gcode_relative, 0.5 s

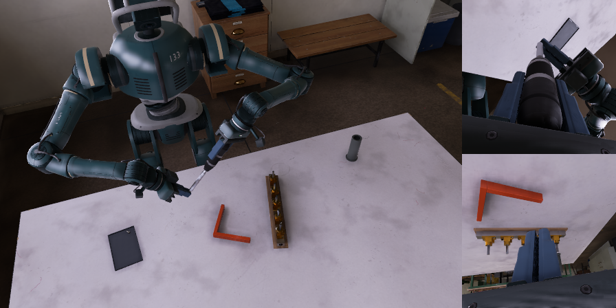R 422 -12 162, -4 63 -78, -99 -11 -4, 3. L 409 108 293, 3 -65 -76, 48 -66 58, 33. Base. Camera 1198 -37 1123, -67 17 -72, 29 96 -5

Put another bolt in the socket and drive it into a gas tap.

T1 G91 G1 X0.1 Y4.5 Z5.1 A0.0 B0.0 C0.0 S0.0
T2 G91 G1 X0.0 Y0.0 Z0.0 A0.0 B0.0 C0.0 S0.0
